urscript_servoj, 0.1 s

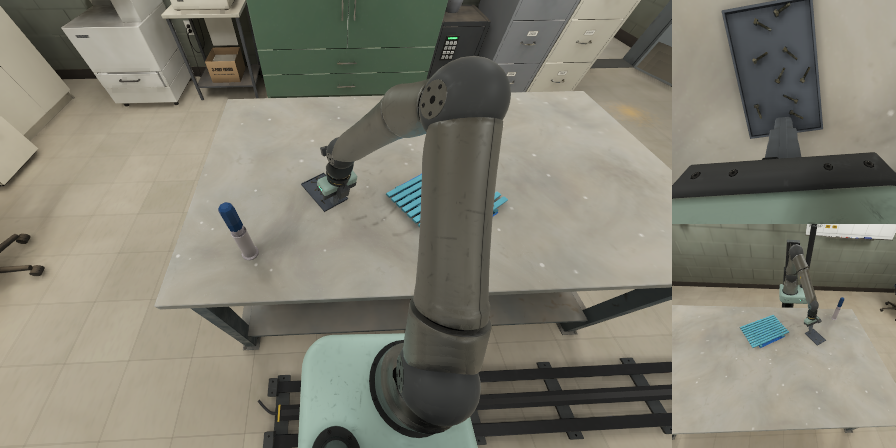R joints 6 39 26 107 -28 30 6, 558 144 16, 14 9 -99, 51 -86 0, 0. Torso joints 429. Base. Camera 5 149 670, 57 -1 -82, -2 -100 0
servoj([0.1031, 0.6876, 0.4591, 1.8655, -0.4855, 0.5305, 0.1124])
rq_move(255)
set_torso([0.429])
set_base([0.000, 0.000, 0.0000])

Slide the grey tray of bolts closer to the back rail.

servoj([0.1347, 0.6510, 0.4541, 1.9493, -0.4862, 0.4991, 0.1034])
